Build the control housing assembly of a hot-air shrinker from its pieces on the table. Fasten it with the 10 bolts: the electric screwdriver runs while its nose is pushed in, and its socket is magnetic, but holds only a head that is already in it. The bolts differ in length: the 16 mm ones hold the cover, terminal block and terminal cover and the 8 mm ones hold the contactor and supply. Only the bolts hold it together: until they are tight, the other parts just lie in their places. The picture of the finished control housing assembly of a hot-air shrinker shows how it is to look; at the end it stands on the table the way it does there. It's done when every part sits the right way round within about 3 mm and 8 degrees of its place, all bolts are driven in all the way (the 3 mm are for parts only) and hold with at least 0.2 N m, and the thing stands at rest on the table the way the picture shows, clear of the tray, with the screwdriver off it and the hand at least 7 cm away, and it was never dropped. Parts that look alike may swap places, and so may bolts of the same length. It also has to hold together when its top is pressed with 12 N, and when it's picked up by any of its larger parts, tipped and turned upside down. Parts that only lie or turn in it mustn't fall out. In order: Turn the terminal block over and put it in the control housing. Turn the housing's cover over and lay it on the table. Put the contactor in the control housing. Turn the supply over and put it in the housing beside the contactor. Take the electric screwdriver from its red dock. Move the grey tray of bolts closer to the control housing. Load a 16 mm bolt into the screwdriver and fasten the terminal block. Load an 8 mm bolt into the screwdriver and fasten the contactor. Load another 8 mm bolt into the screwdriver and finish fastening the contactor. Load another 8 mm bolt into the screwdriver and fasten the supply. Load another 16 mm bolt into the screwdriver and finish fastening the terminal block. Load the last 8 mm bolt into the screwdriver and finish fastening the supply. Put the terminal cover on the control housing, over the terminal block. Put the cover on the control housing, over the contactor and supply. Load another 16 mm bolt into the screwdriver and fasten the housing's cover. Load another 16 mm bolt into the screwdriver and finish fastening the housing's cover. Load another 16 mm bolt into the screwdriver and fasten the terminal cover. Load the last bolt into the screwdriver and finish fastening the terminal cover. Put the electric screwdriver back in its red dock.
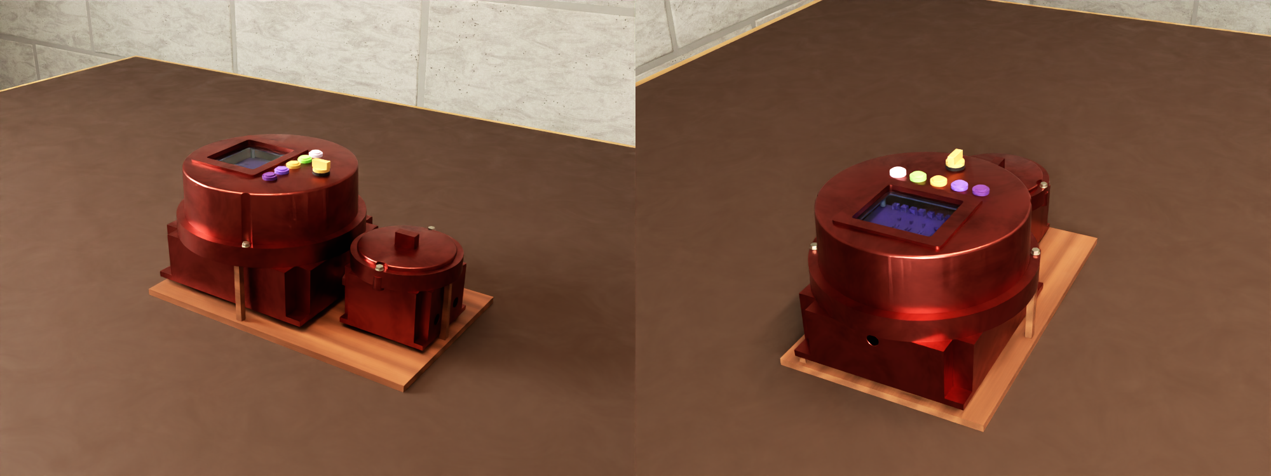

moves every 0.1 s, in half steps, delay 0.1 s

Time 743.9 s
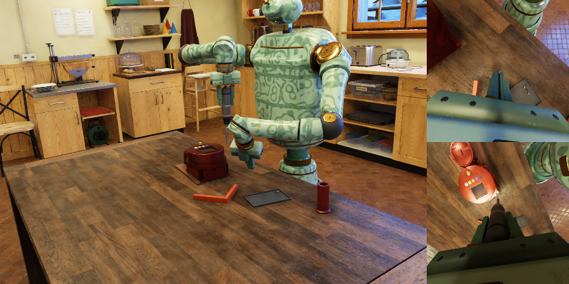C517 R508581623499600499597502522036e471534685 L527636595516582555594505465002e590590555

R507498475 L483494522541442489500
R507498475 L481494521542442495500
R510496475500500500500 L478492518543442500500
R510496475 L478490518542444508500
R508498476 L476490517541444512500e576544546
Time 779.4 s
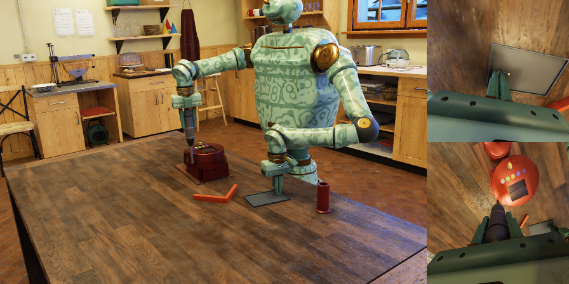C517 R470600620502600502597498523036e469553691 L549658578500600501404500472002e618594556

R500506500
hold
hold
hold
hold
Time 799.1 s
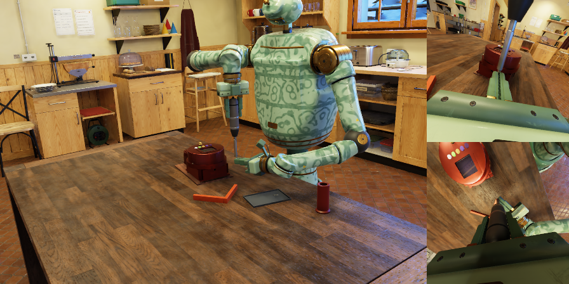C517 R514589603500600499597500523036e481540668 L514632603427511567568499574002e623613583

R500502503
R500502503
R502502501502476501500e502520497
R500502500502444501500 L500496500500498503500
R501502498500426500500
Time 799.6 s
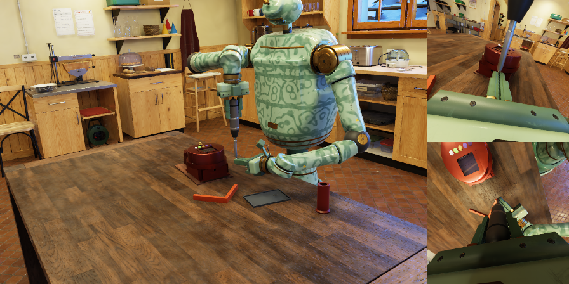C517 R514589603500600500594500535036e481542667 L514633603427511567568499574002e623613583

R500502500500422500500 L502494501502500501500
R500502500500420500500
R500502500500420500500
R500502500500420500500e511538496
R501502498499422502500
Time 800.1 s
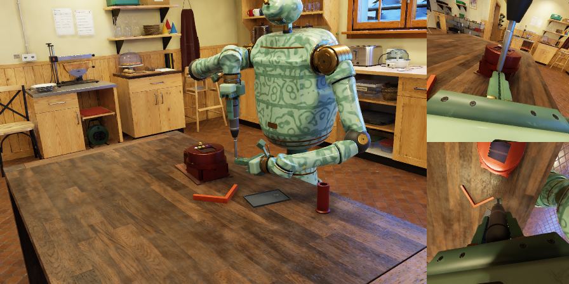C517 R514589603501600500546500589036e482549666 L514633603427511567567499574002e623613583

R500502500499468502500
R500502500500530500500
R500502503500568500500 L499496502
R502502504499580502500e492476504
R502500504499578502500
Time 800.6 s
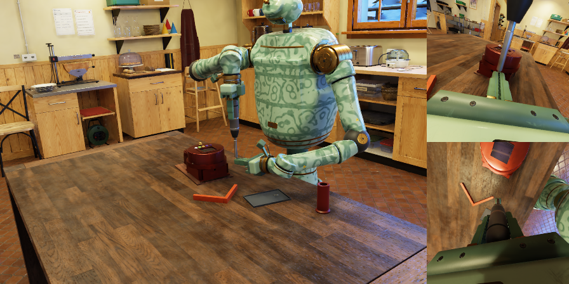C517 R514589603500600499560500580036e482549667 L513633603427511567567499574002e623612584

R502500501500578500500
R502500501500580500500
R502500501500580500500
R500498503500554500500e499484502
R500496503500522500500
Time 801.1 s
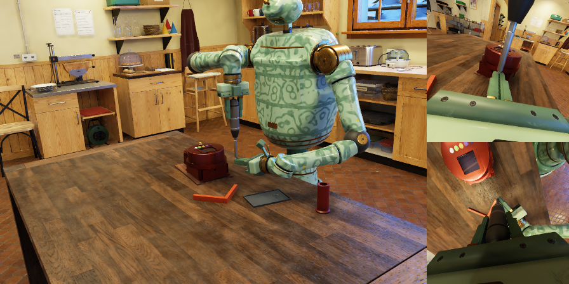C517 R514589603500600499597500525036e481541667 L513632603427511567567499574001e623612584

hold
R502498501502500501500
hold
hold
hold
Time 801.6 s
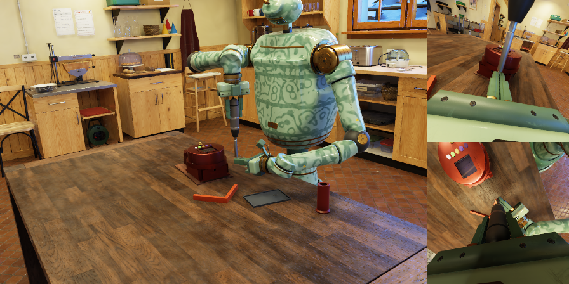C517 R514589603500600499597500523036e481541667 L513632603427511567567499574001e623612584

R499500502
hold
R500502503502494501500
R500502503500468503500
R499502502502438501500
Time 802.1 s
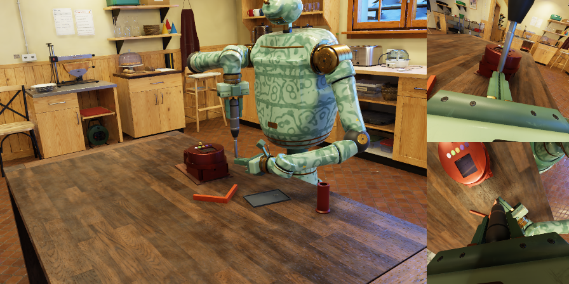C517 R514589603500600499595500532036e481542667 L513632603427511567567499574002e623612584

R499502502502424501500
R500502500500420500500
R500500500500420500500e506538495
R500500500502420501500
R500502500499420502500
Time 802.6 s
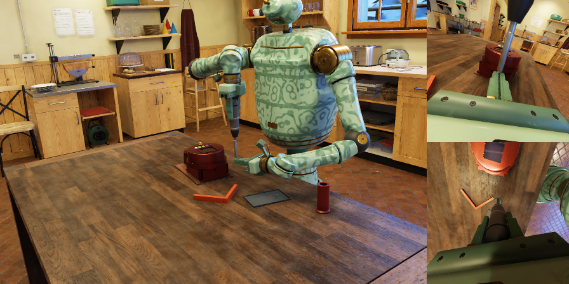C517 R514589603501600500549500587036e482551666 L513632603426511567567499574001e623613583

R500500500499432502500
R500500500502486501500
R502500501502546501500e497488500
R502500501499574502500
R500500503499578502500
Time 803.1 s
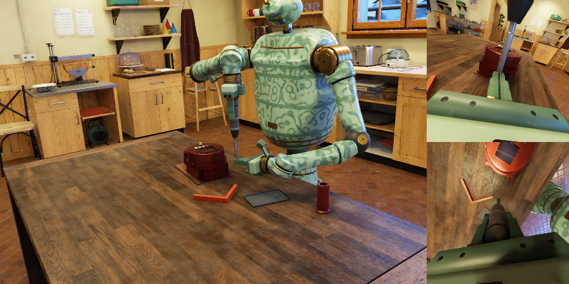C517 R514589603501600499551500586036e482550666 L513633603426511567567499574001e623613583

R500500503500580500500
R500500503502580501500
R500498503502578501500e498472503
R500498503502572501500
R502496504502546501500
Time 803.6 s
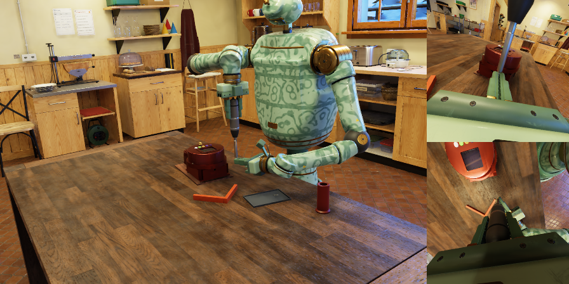C517 R514589603501600499593500536036e481543667 L513632603427511567567499574001e623613583

R502496501
hold
hold
hold
hold
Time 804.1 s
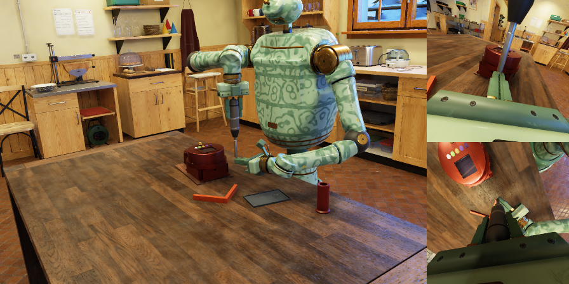C517 R514589603500600499597500523036e481541667 L513632603426510567567499574001e623613584

hold
hold
R502496501
hold
R502496501
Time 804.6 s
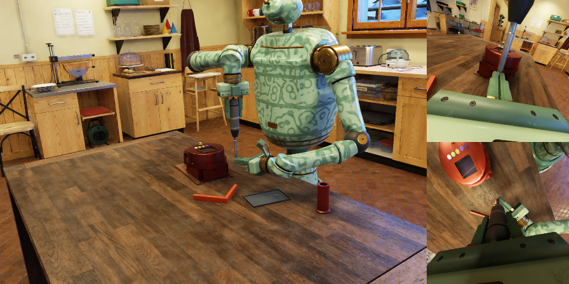C517 R514589603500600500597500523036e481541667 L513632603426510567567499574002e623613584

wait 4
R502494501
R502490501
R500488500
R500488500499500502500
R502490501
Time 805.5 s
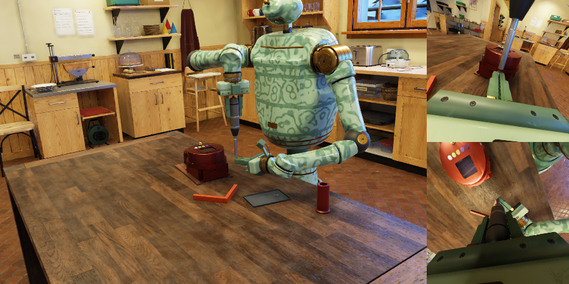C517 R514587603500600500597500523036e481539667 L513632603426510567567499574002e623613584

hold
hold
R499496502
hold
hold
L502500501
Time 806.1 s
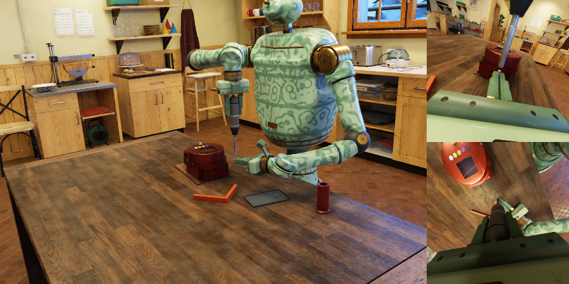C517 R514587603499600500597501523036e481539667 L514632603426510567567499574002e623613584

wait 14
R502498501
R503502500
R503504500
R503504500
R502502501
R502502501
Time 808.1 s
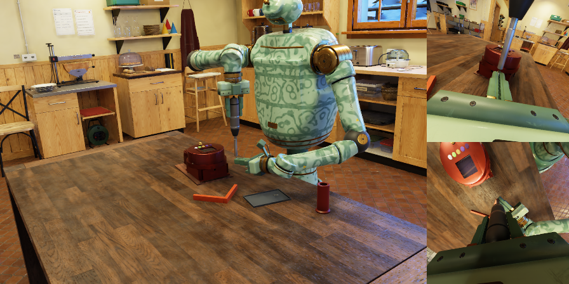C517 R514588603499600500597501523036e481540667 L514632603426510567567499574002e623613584

hold
R502500501
R502500501
R502502501
R500502500500488500500
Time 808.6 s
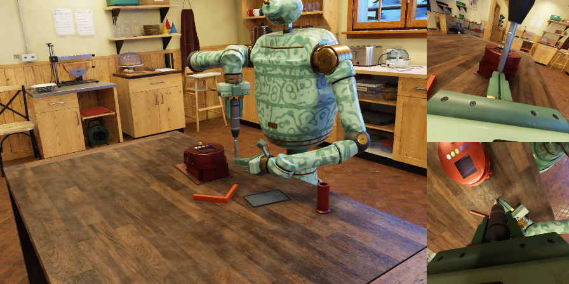C517 R514589603499600500597501523036e481541667 L514632603426510567567499574002e623613584

R500500500500458500500
R500500500500432500500 L500496500
R500500500500422500500e504538498
R500500500500422500500
R500498500500422500500
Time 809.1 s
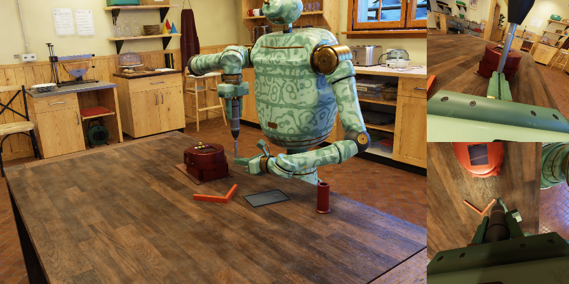C517 R514590603500600500574500567036e482548666 L514632603426511567567499574001e623612584

R500498500500422500500
R500498500500422500500e508534496
R500498500500446500500
R502498501498506499500
R500498503498558499500
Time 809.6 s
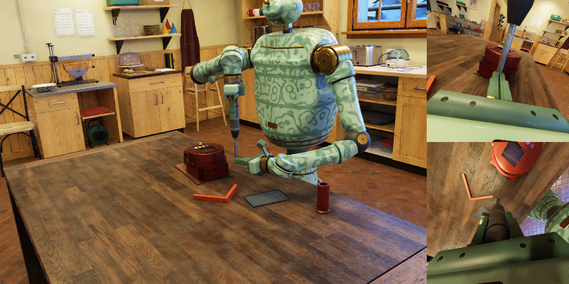C517 R514590603500600500524500597036e483553666 L514632603426511567567499574002e623613583

R502498504500578500500
R503498502500580500500e496470502
R503498500500578500500
R502496501500578500500
R502496501500580500500
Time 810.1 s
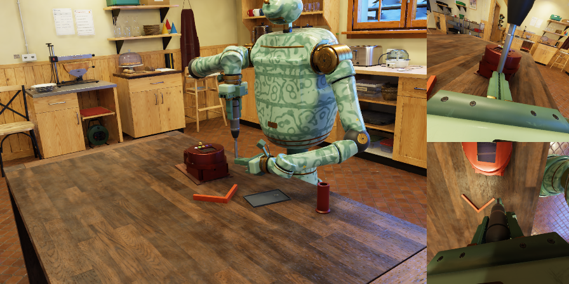C517 R514590603500600500582500558036e481544667 L514632603427510567567499574001e623612584

R502494501500566500500e497476500
R502494501500536500500
R499494502
R499494502
hold
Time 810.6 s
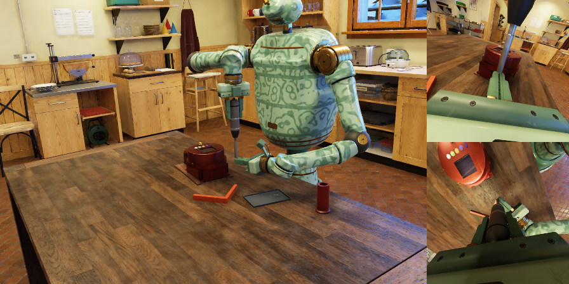C517 R514589603500600499597500523036e481542667 L513632603426510567567499574001e623613583

hold
hold
hold
hold
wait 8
L502502501498500499514
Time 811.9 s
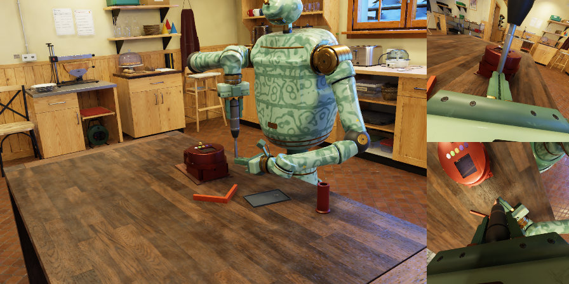C517 R514589603500600499597500523036e481542667 L513632603426510567567499574002e623613584

L502502501498500499507
hold
hold
R502496501
R502486501 L508500493
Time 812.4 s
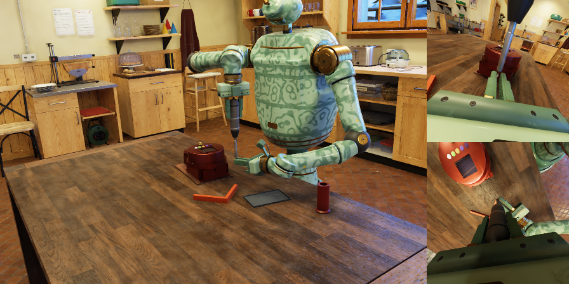C517 R514589603500600500597501523036e481541667 L514632603426511567567499574008e623613583

R500474503 L518502486500502500500
R497454508500502500500 L525506487488516496500e499486472
R492440517 L526508492476536489500
R478452544 L524510496467550484500
R463478573 L524512496462556480500
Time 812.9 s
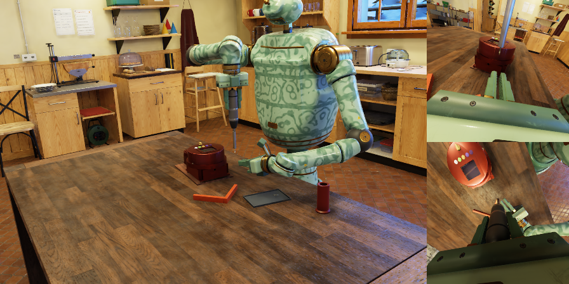C517 R512579607499600499597501522036e478533672 L519634600444526579582504557008e619607572

R457492588 L524510496459558481500
R457496594e458504589 L526508492458560482500
R459496592 L529508489457560487500e428462459
R457496591 L527510485455560493500
R457496591 L523510487454560500500
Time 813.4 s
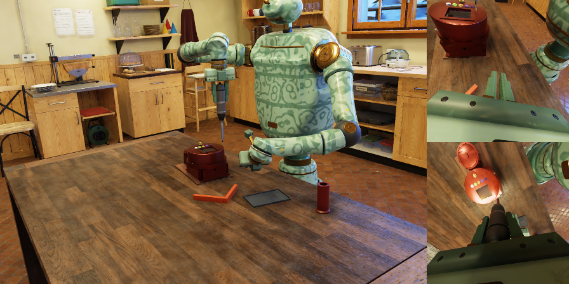C517 R500578631500600499597501522036e468533695 L526637598494562578600505504008e602597558

R459494592 L519506485454560504500
R459494592 L519504485455560508500
R455496590e497512602 L518504481457560512500
R456498590 L516506479459560516500
R458498589 L515506481463562522500e486498502
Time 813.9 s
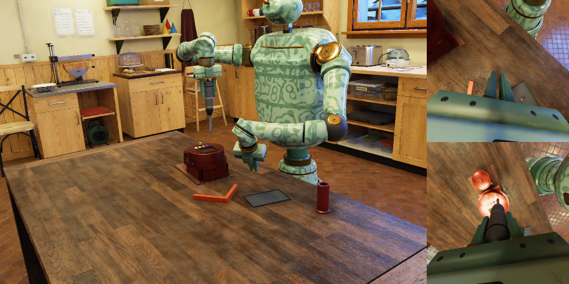C517 R488577655500600499597501522036e466535723 L531639593520589542586505449008e591590555

R460500588 L511504483468564525500
R460504583 L511502483472564529500
R472526559 L509502482477566530500e523514506
R488552529 L508504483479570530500
R498564509 L509504485483574525500
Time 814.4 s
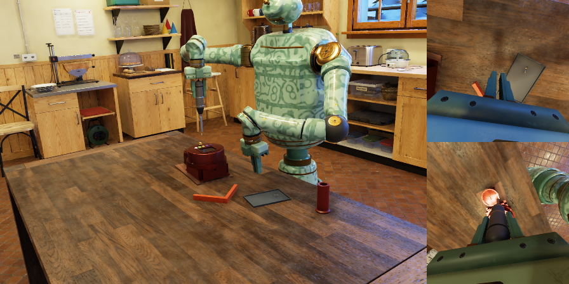C517 R480583672500600499597501522036e470541743 L533640589508599508538504408008e595593556

R503558502501500498500 L511504486488580519500e535516507
R503542502 L514504488494586511500
R502526501 L517506491499592504500
R500514500 L517506491500596500500
R498510499 L517506491500596500500e522502502
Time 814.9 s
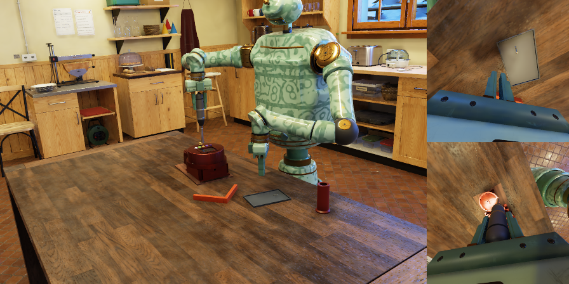C517 R480594673500600500597500522036e471547744 L537642586501600501458501409008e602595556

R500506500 L519508489500596500500
L520508488500596500500
L520508488500596500500
L520510488500596500500e524500498
L520510488500598500500
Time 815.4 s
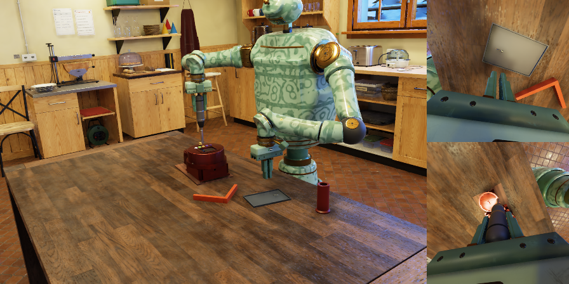C517 R480595673500600500597500522036e471548744 L542644582501600501403501476008e609595556

L519510489500596500500
L517510488500596500500
L517510491500596500500e521498499
L517510491500592500500
L515510491500584500500
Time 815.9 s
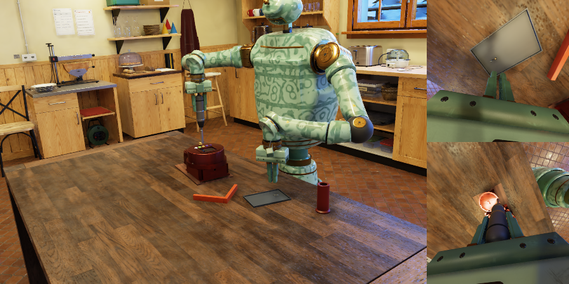C517 R480595673500600500597500522036e471548744 L547647579501600500420501560008e614594555

L512510491500568500500
L509512495500550500500
L508516496500530500500
L506520499500512500500
L503514500
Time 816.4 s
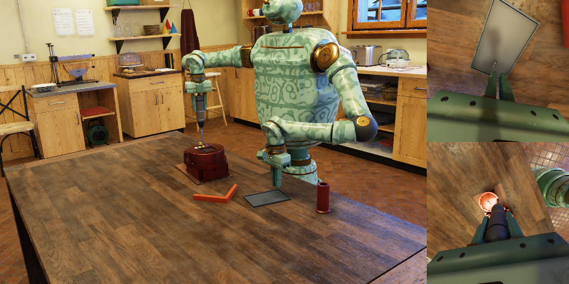C517 R480595673500600500597500522036e471548744 L549651578501600500450500587008e617593555

hold
hold
hold
L500500500502502501500
hold
L502498501500500500500
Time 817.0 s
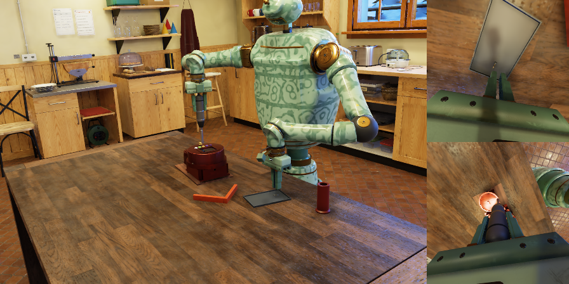C517 R480595673500600500597500522036e471548744 L549652578501600501451500587008e617593555

L502498501
hold
hold
hold
hold
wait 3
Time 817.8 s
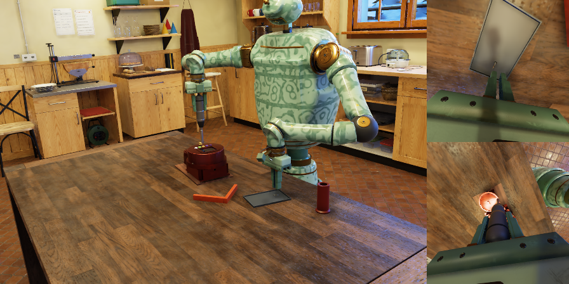C517 R480595673500600500597500522036e471548744 L549652578501600501450500587008e617593555

hold
hold
hold
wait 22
L500500497500506500500
L501500493499512502500
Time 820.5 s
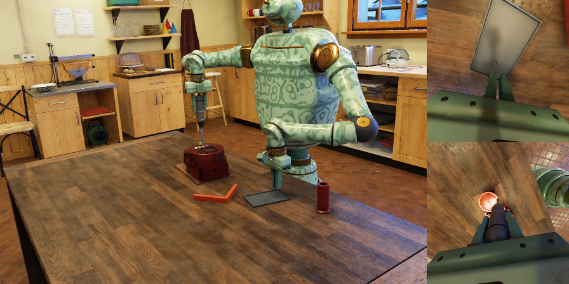C517 R480595673500600500597500522036e471548744 L549652578501600501452500588008e617593555

L503500487499520502500
L504500482500526500500e508498499
L502500484500522500500
L502500491500516500500
L501500496
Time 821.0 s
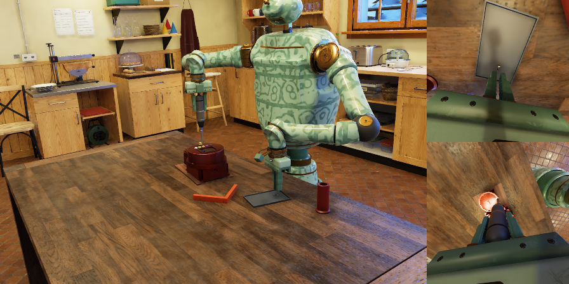C517 R480595673500600500597500522036e471548744 L549652574500600500468500595008e618593555

hold
hold
hold
hold
hold
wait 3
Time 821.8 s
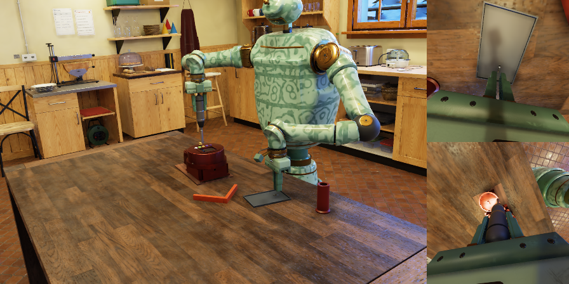C517 R480595673500600500597500522036e471548744 L549652574500600500470500595008e618592554

hold
hold
hold
hold
hold
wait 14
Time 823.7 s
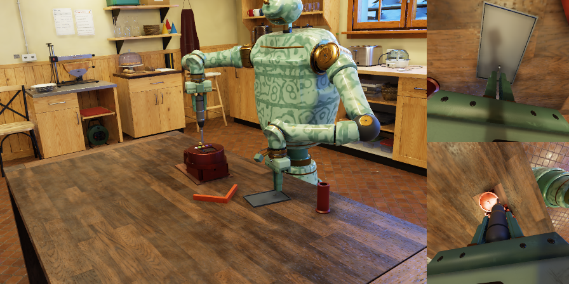C517 R480595673500600500597500522036e471548744 L549652574500600500470500595008e618592554

hold
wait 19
R500498500
R500500500
R500504500
R500504500
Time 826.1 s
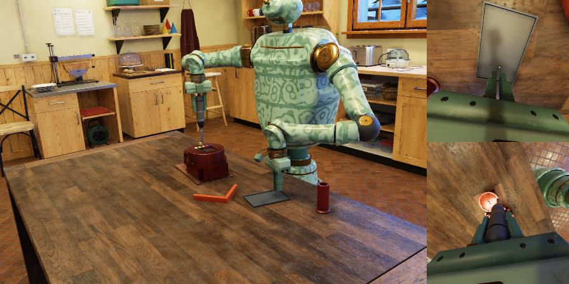C517 R480596672500600500597500522036e471548744 L549652574500600500470500595008e618592554

hold
R502500501
R502500501
R502500501
R502500501
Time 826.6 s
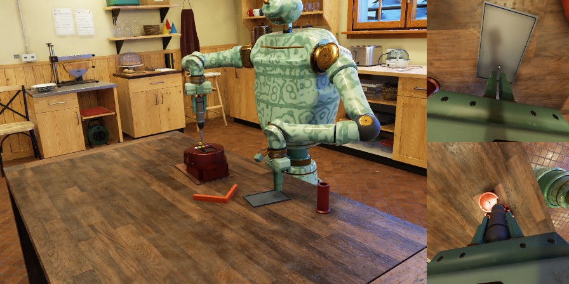C517 R480597673500600500597500522036e471549744 L549652574500600500470500595008e618592554

R502500501
R500502500
R500502500
R502504501
R502504501
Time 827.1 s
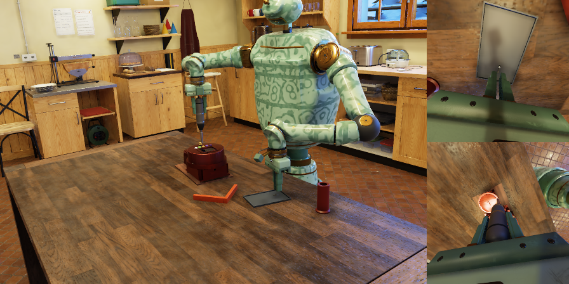C517 R480599673500600500597500522036e471550745 L549652574500600500470500595008e618592554

R502504501
hold
hold
hold
hold
